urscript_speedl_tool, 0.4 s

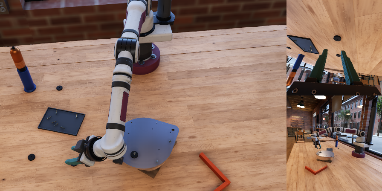R -225 896 499, -61 74 29, -29 13 -95, 36. Camera 954, 0 77 64, 100 0 0

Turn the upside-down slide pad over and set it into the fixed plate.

speedl(in_tool([0.050, 0.004, 0.051, -0.02, -0.17, 0.31]), a=5)
rq_move(139)
